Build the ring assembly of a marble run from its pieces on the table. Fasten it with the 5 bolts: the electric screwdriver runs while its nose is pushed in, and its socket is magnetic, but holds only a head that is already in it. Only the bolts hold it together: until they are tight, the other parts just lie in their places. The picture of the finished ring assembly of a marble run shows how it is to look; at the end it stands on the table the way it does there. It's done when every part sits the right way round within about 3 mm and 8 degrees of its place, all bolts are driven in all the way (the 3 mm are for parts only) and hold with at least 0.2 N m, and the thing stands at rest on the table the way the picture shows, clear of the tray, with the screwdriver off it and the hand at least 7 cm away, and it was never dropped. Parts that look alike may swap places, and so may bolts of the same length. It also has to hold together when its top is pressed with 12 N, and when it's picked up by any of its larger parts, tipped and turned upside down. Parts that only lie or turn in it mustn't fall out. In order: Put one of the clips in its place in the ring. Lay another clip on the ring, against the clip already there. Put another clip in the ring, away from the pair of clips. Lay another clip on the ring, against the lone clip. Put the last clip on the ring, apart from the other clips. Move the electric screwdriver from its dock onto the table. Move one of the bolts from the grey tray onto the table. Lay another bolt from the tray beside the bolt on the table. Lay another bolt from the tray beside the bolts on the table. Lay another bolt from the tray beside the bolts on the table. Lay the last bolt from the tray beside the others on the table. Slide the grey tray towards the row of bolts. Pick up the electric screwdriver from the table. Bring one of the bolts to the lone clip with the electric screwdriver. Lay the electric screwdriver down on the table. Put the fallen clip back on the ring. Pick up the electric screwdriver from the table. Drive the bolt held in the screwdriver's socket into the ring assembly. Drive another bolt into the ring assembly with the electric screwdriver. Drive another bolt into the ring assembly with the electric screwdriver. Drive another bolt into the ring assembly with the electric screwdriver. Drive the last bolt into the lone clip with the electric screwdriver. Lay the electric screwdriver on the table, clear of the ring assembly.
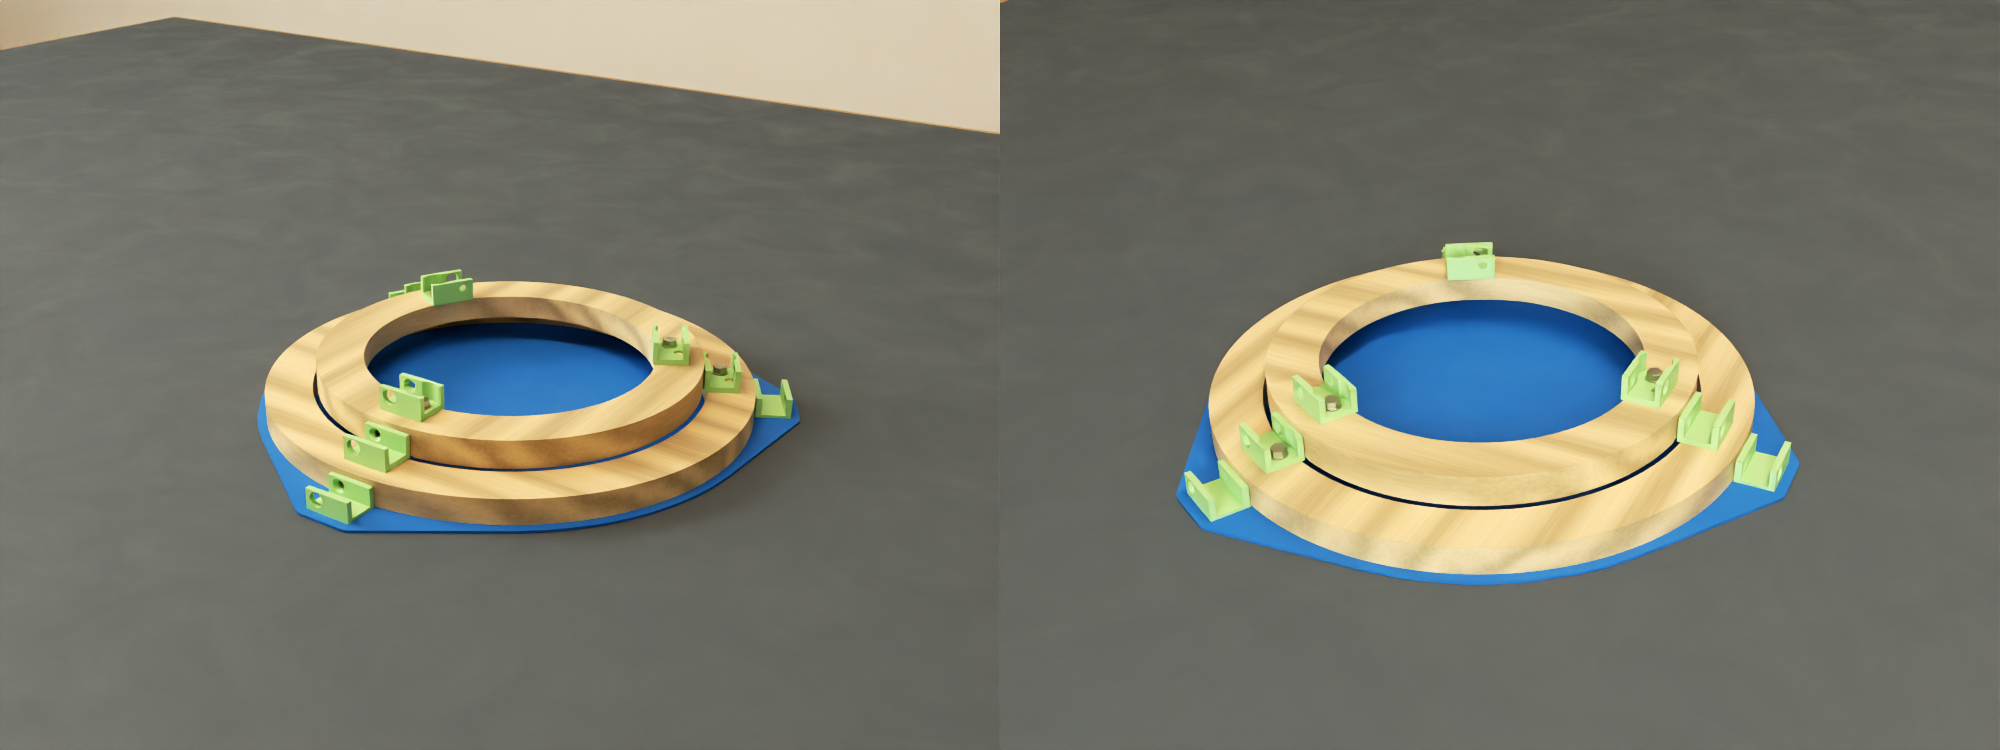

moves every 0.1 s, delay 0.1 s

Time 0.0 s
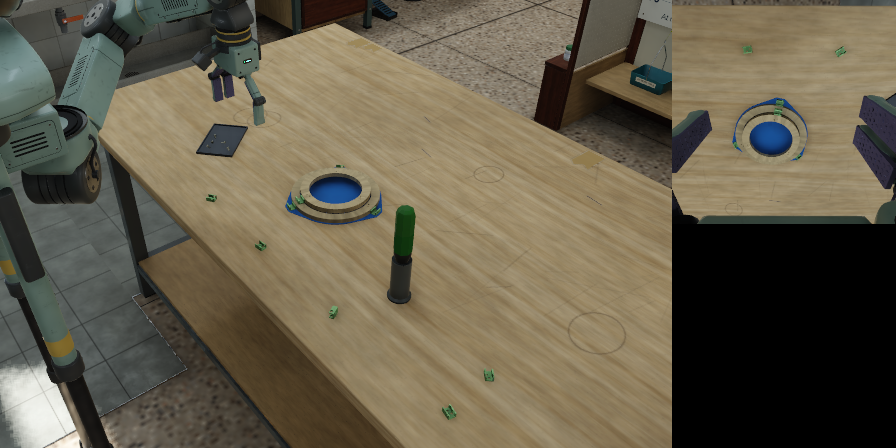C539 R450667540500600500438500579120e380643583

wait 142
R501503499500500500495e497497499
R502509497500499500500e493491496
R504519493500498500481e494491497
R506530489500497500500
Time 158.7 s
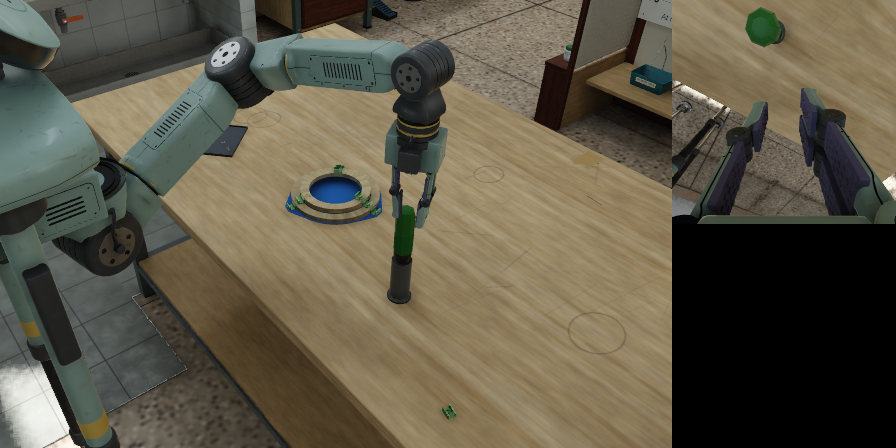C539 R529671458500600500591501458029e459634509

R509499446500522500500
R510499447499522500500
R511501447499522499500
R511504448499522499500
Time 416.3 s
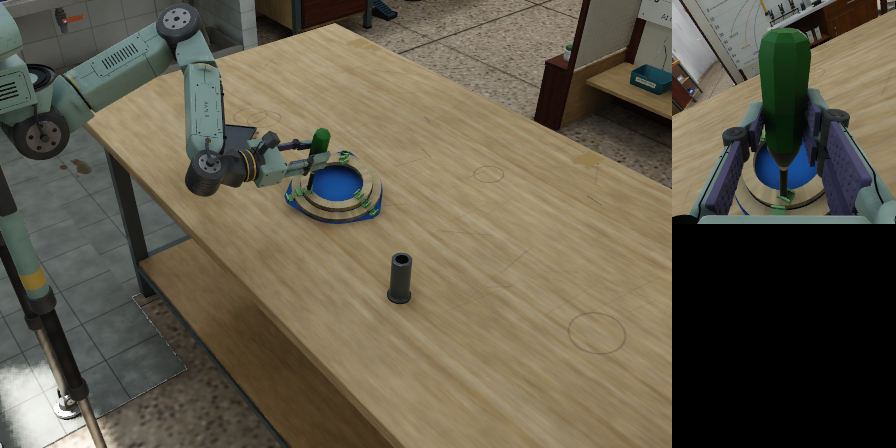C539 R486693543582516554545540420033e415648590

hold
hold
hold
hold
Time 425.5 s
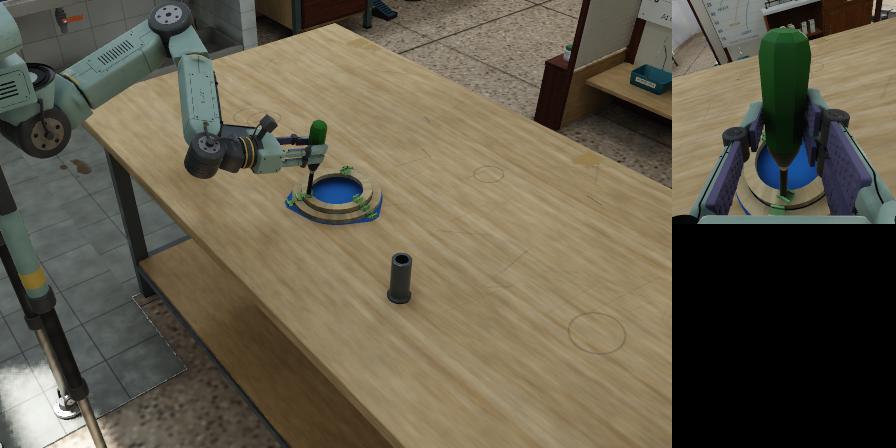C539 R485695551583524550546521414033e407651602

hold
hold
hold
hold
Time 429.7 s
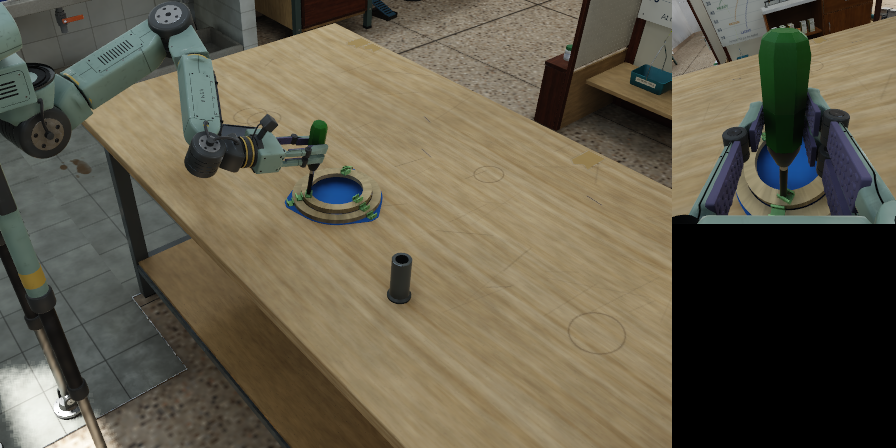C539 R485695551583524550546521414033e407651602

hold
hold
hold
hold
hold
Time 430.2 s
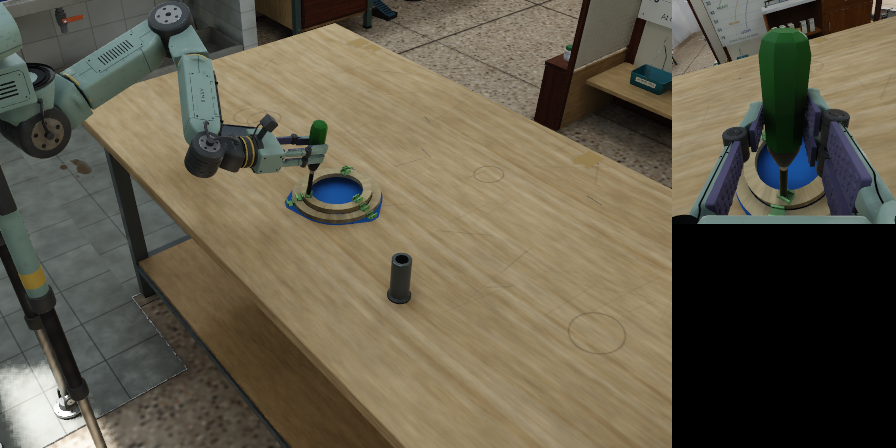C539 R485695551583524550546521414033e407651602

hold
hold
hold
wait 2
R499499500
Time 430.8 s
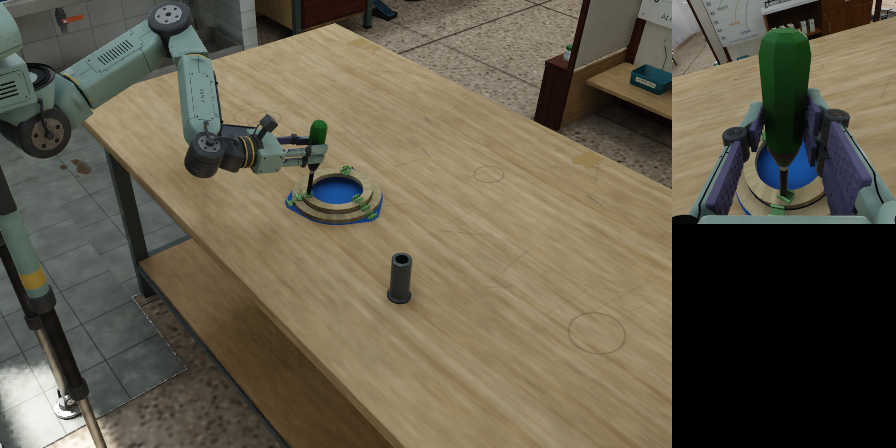C539 R485695551583524550546521414033e407651602

R498498501500500499500
R497498502499500499500
R497497503498500498500
R496498504497499497500
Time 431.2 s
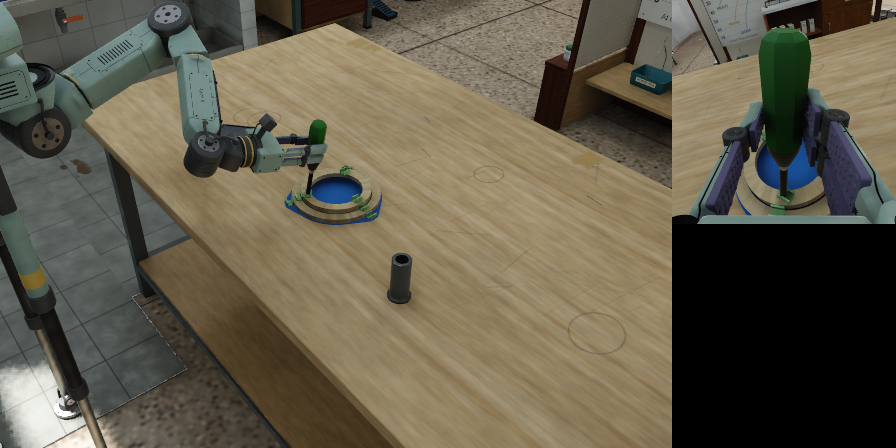C539 R484695552583524550546520413033e406651603

R495498504496499496500
R495499505496500496500
R496499506495500496500
R495500506494500496500
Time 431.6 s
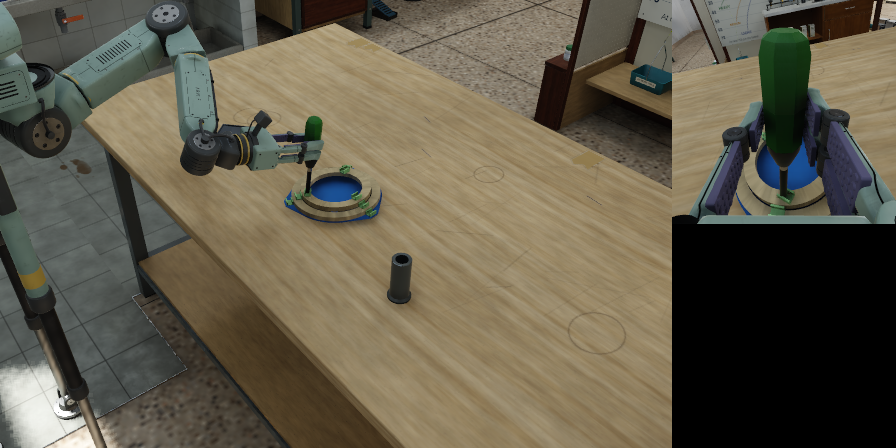C539 R483694554584522549547514413033e404652606

R495501505494500495500
R495502505494500495500
R496501505495499496500
R497501504495499497500
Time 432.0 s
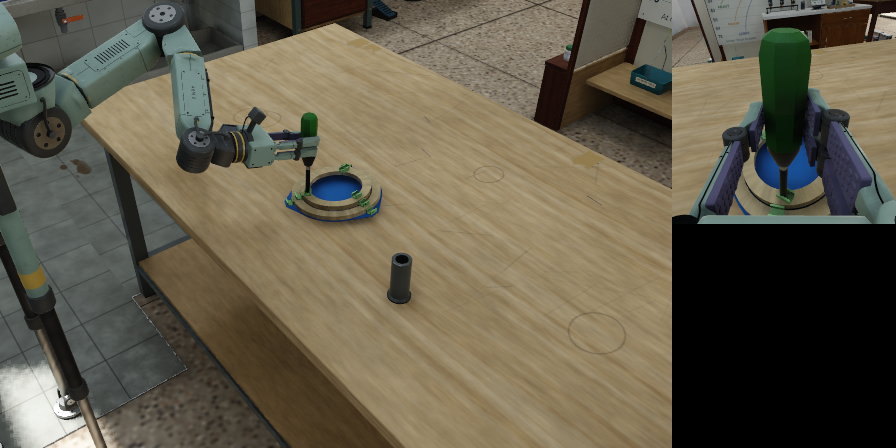C539 R480694556586520548547506412033e402654609

R498501504495500497500
R500502503495501496500
R500504503
hold
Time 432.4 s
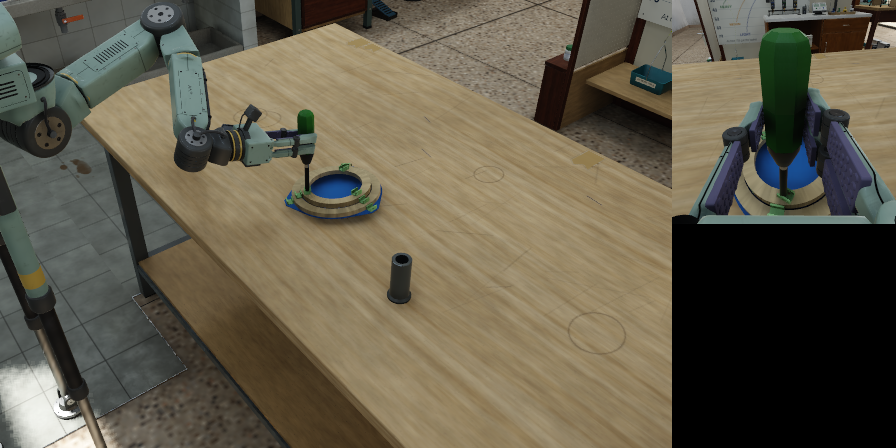C539 R479694557586519548548502412033e400655610

hold
hold
hold
hold
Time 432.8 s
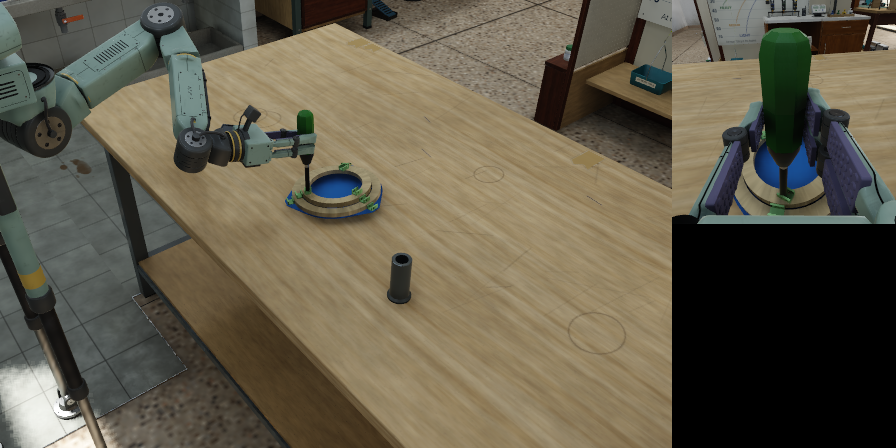C539 R479694557586518547548502412033e400655610

hold
hold
hold
hold
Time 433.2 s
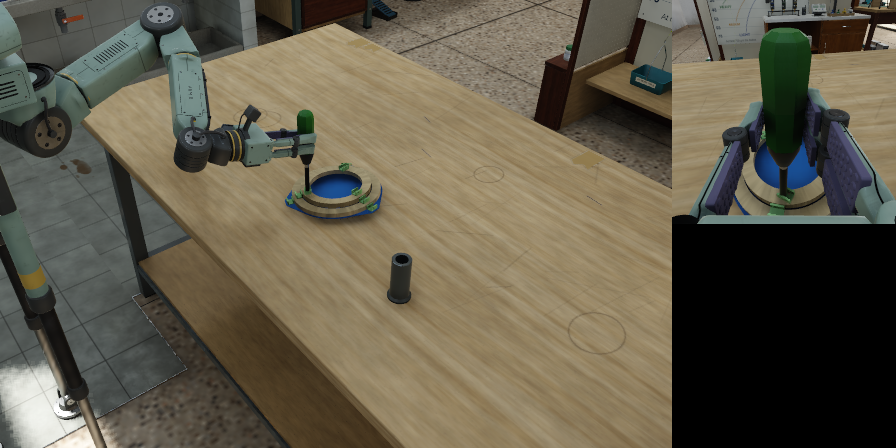C539 R479694557586518547548502412033e400655610

hold
hold
hold
hold
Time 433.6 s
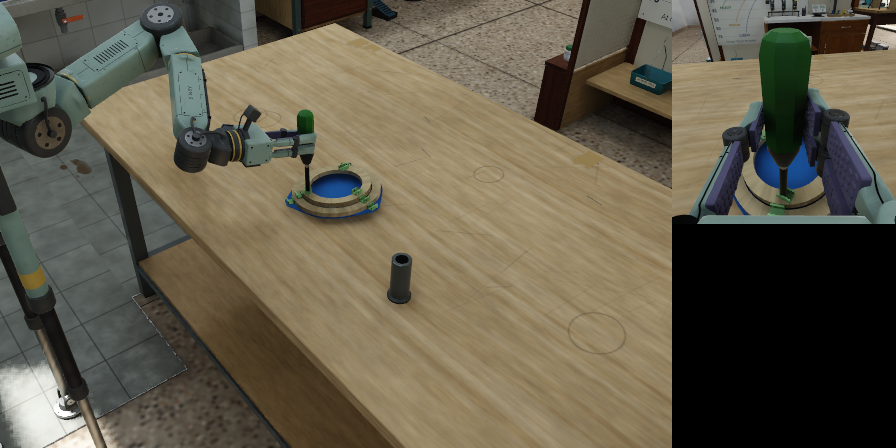C539 R479694557586518548548502412033e400655610

hold
hold
hold
hold
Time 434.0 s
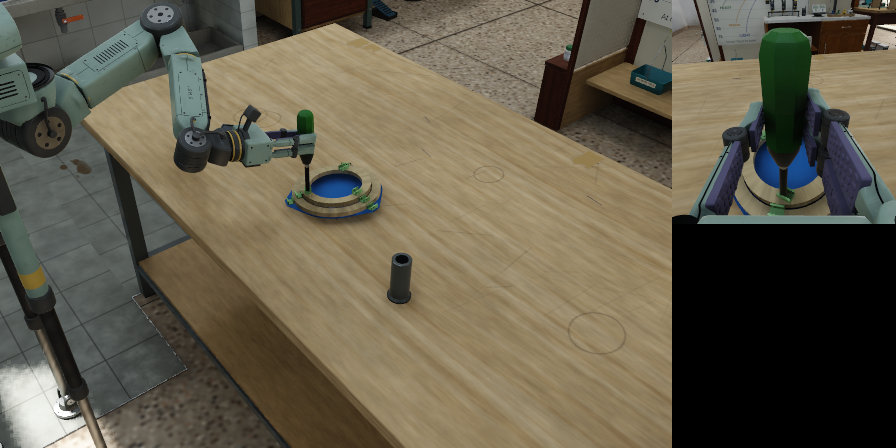C539 R479694557586518548548502412033e400655610

hold
hold
hold
hold
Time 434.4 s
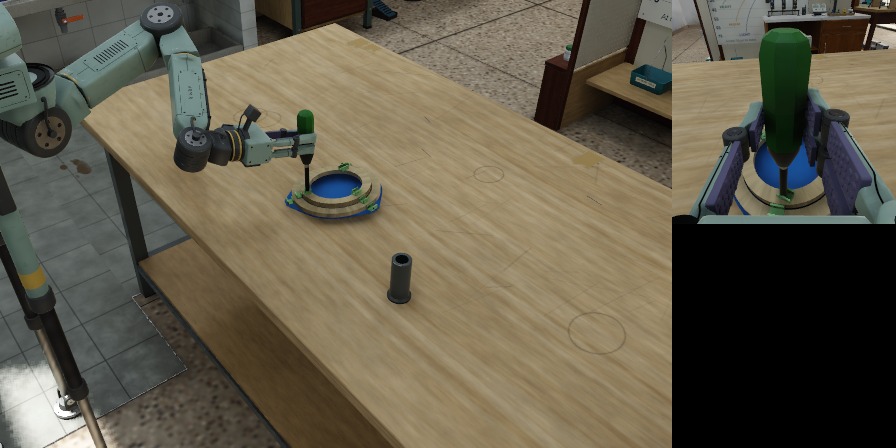C539 R479694558586519548548502412033e400655610

hold
hold
hold
hold
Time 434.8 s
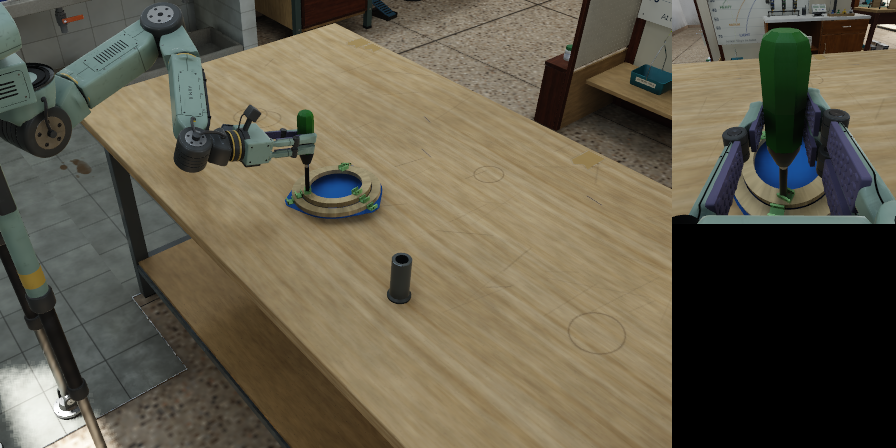C539 R479694558586519548548502412033e400655610

hold
hold
hold
hold
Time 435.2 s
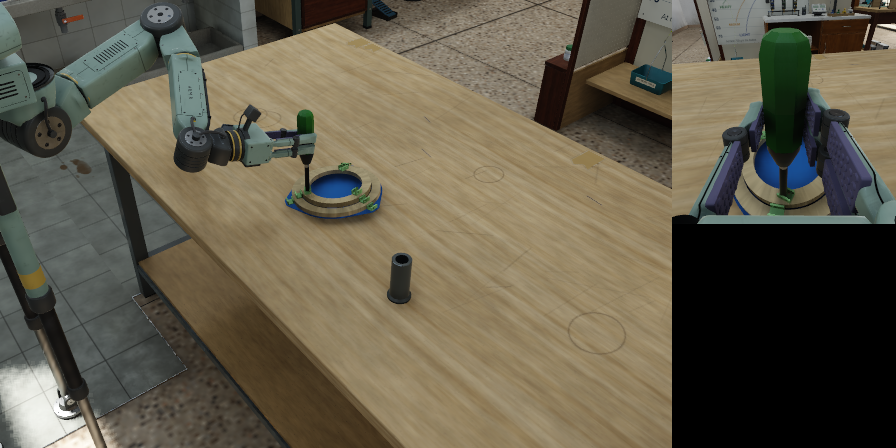C539 R479694558586519547548502412033e400655610

hold
hold
hold
hold
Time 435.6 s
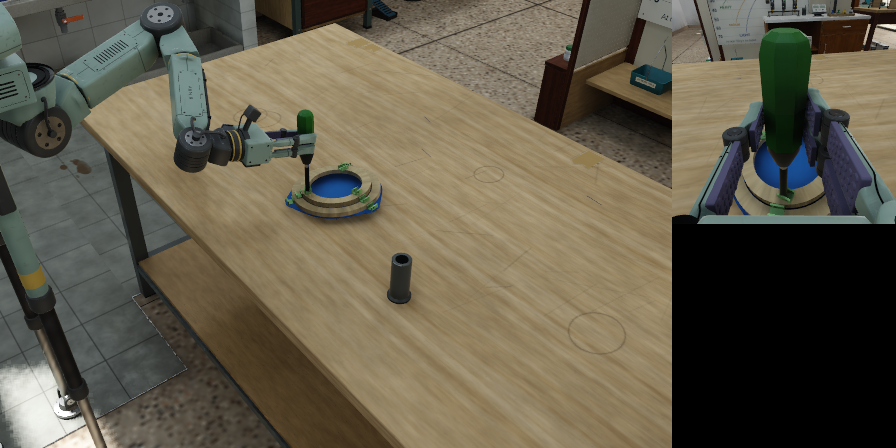C539 R479694558586519548548502412033e400655610

hold
hold
hold
hold
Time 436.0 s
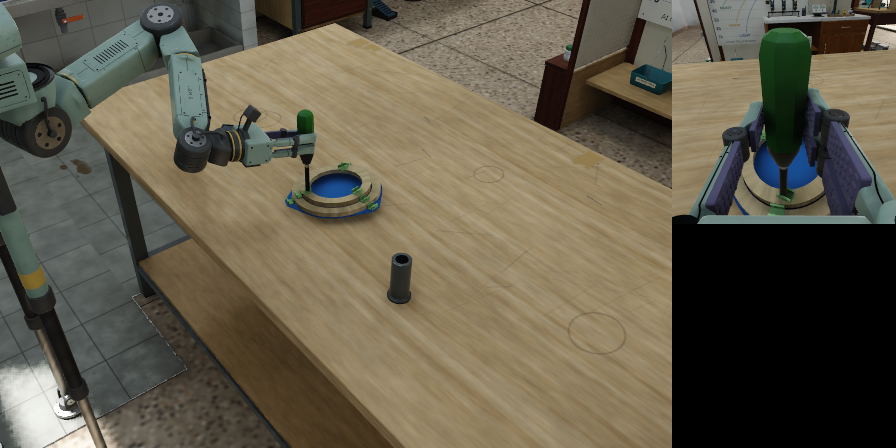C539 R479694558586518548548502412033e400655610

hold
hold
hold
hold
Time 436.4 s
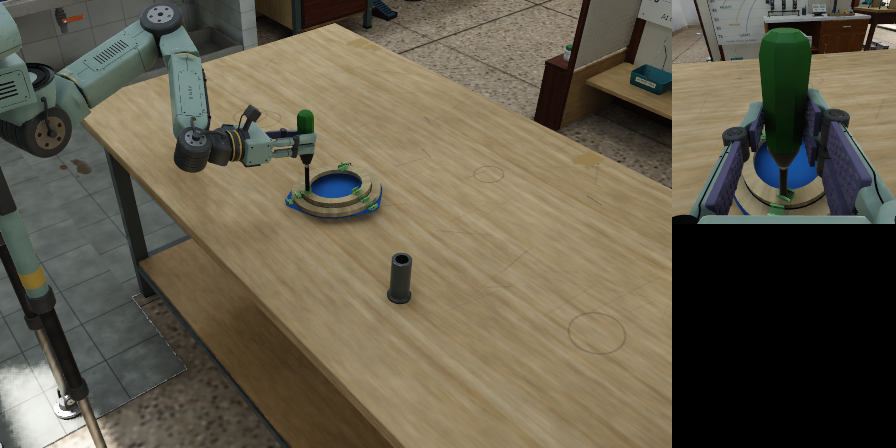C539 R479694558586518548548502412033e400655610

hold
hold
hold
hold
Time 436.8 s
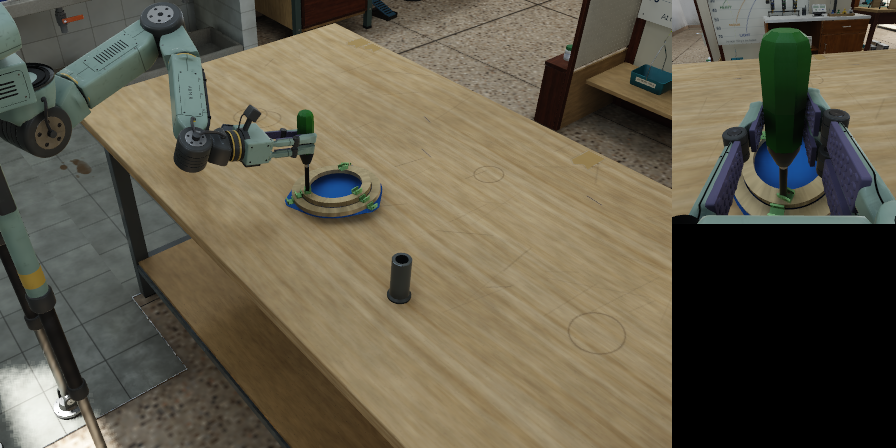C539 R479694558586518548548502412033e400655610

hold
hold
hold
hold
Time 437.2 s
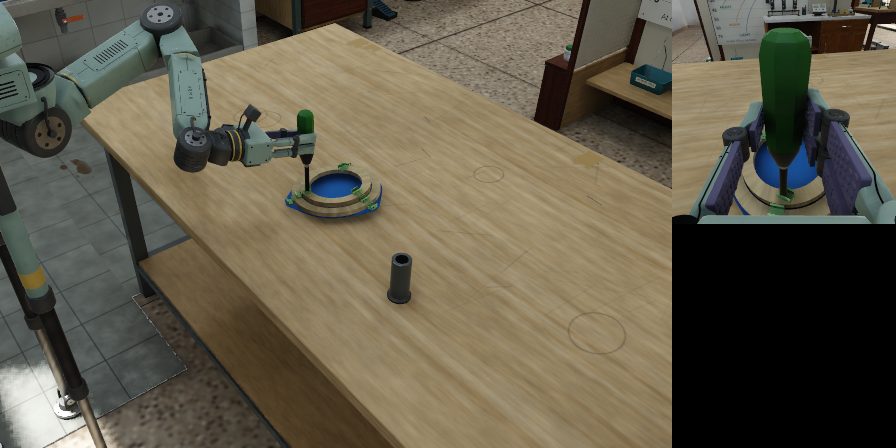C539 R479694558586519548548502412033e400655610

hold
hold
hold
hold
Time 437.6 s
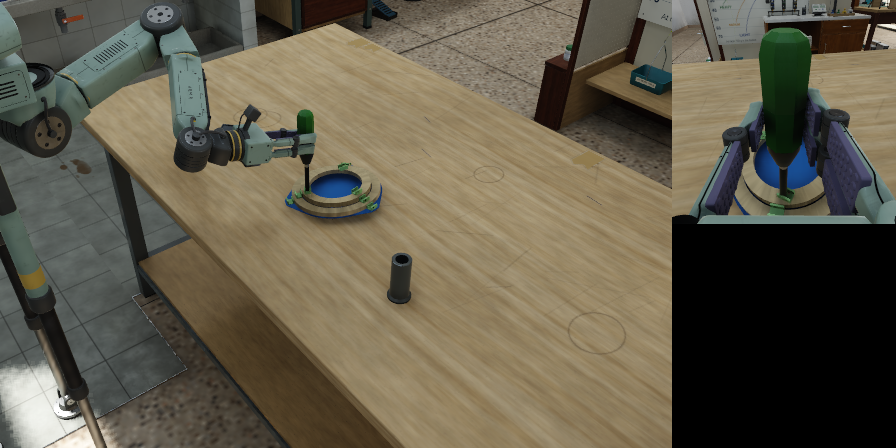C539 R479694558586518548548502412033e400655610

hold
hold
hold
hold
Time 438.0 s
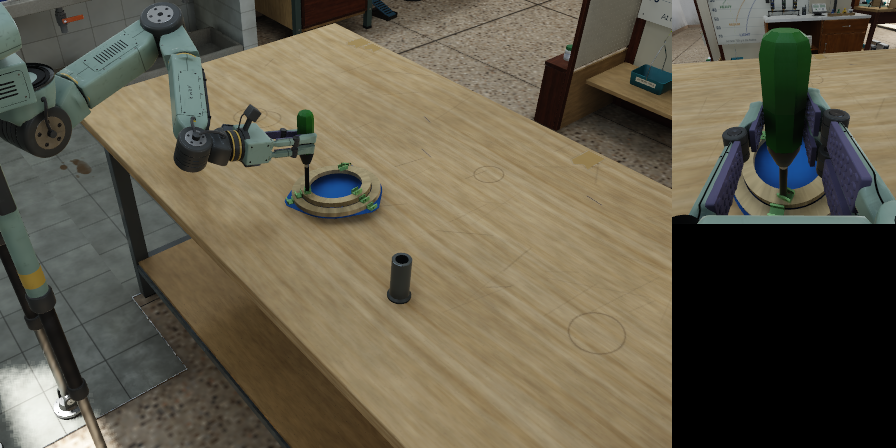C539 R479694558586518548548502412033e400655610

hold
hold
hold
hold
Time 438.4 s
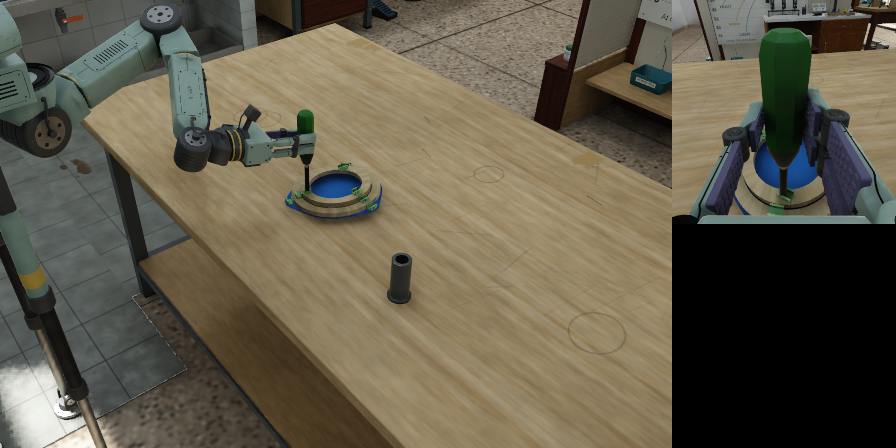C539 R479694558586519548548502412033e400655610

hold
hold
hold
hold
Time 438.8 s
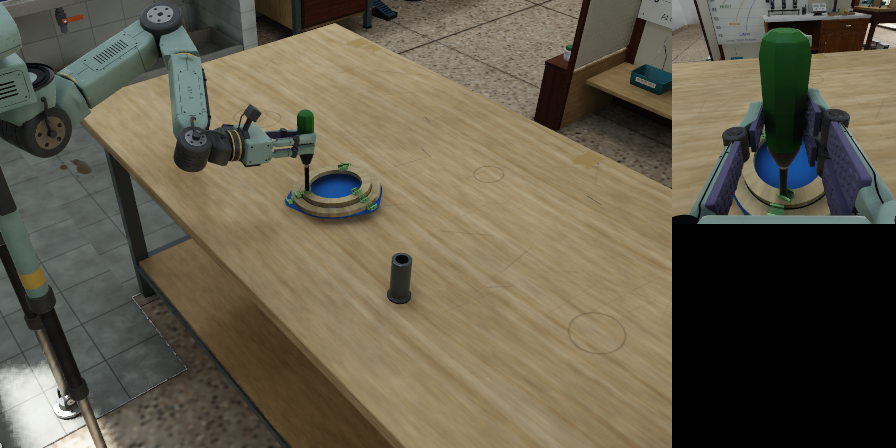C539 R479694558586519548548502412033e400655610

hold
hold
hold
hold
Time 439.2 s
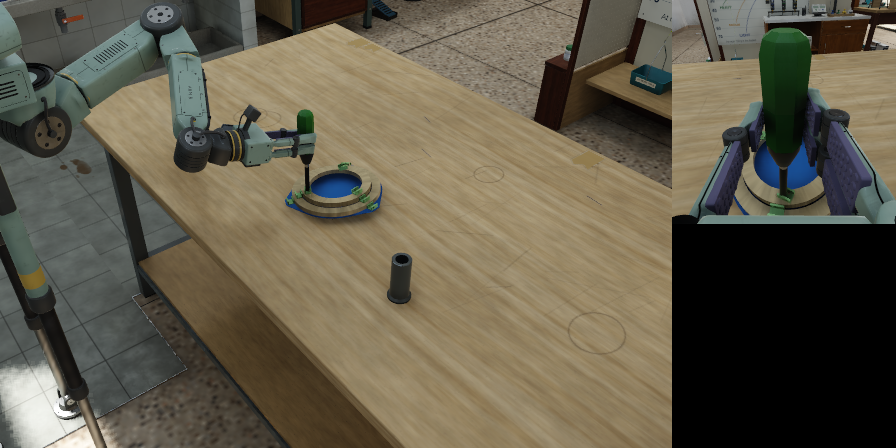C539 R479694558586519548548502412033e400655610

hold
hold
hold
hold
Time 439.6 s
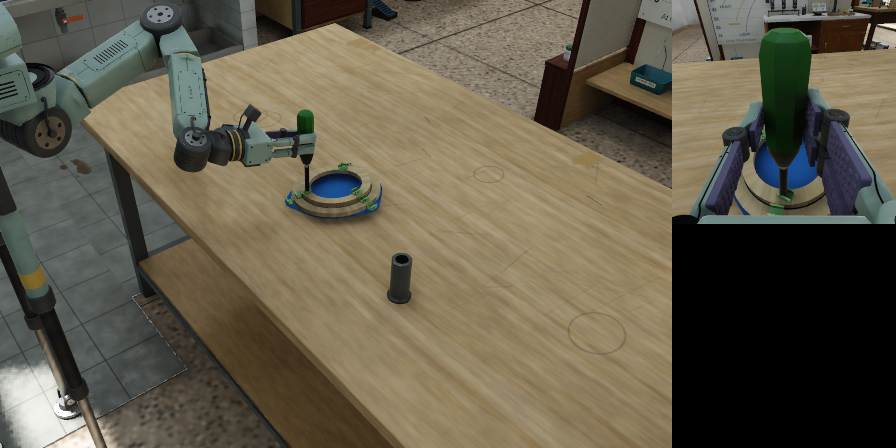C539 R479694558586519548548502412033e400655610

hold
hold
hold
hold
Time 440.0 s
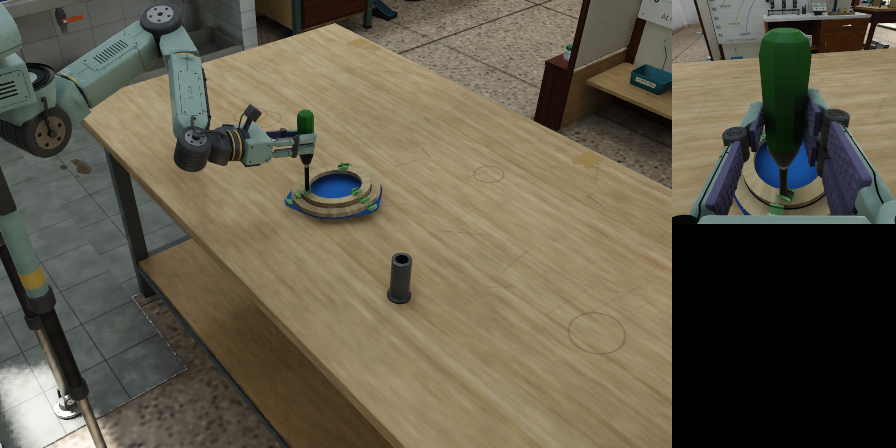C539 R479694558586519548548502412033e400655610

hold
hold
hold
hold
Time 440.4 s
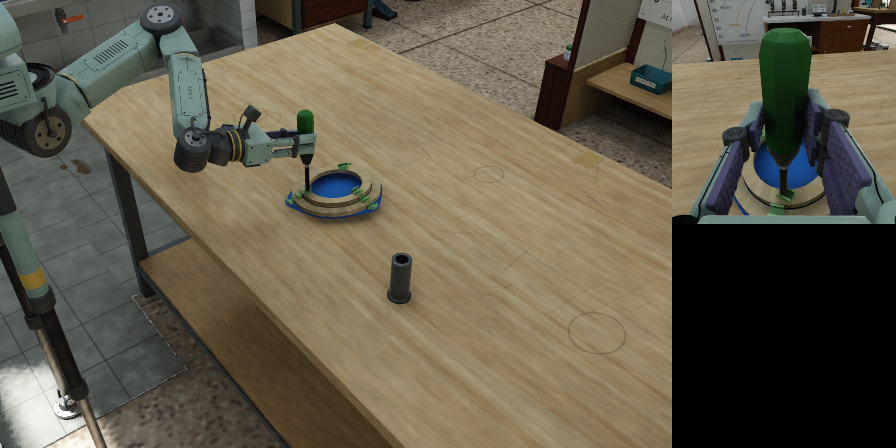C539 R479694558586518548548502412033e400655610

hold
hold
hold
hold
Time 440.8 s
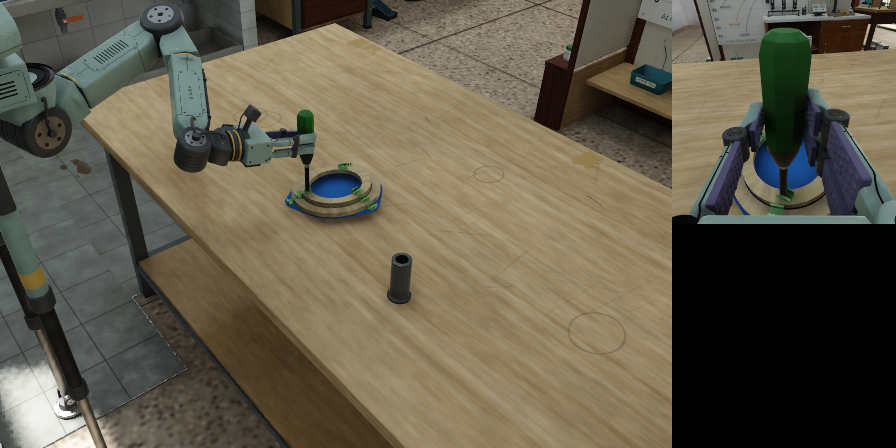C539 R479694558586519548548502412033e400655610

hold
hold
hold
hold
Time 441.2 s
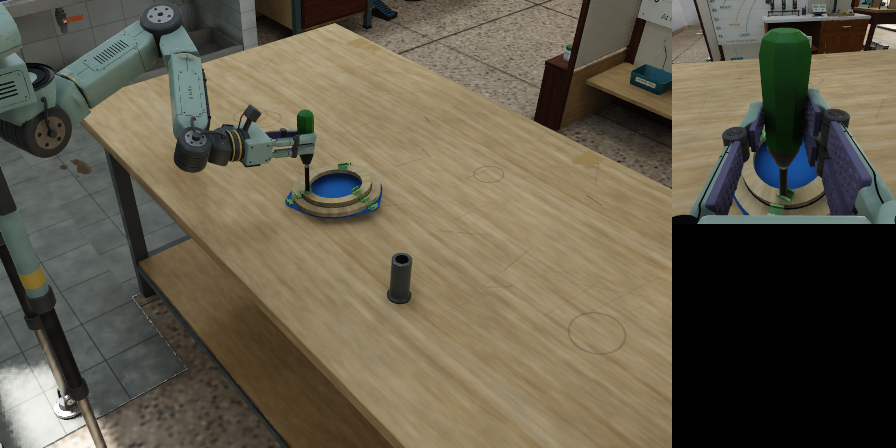C539 R479694558586519548548502412033e400655610

hold
hold
hold
hold
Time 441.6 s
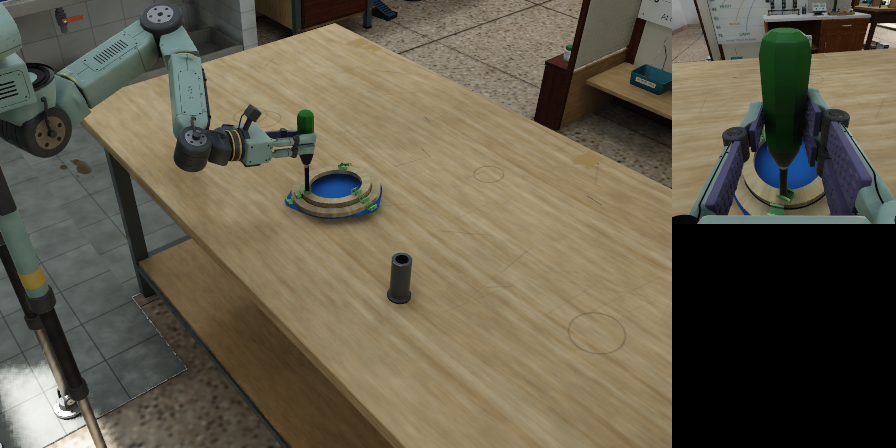C539 R479694558586519548548502412033e400655610

hold
hold
hold
hold
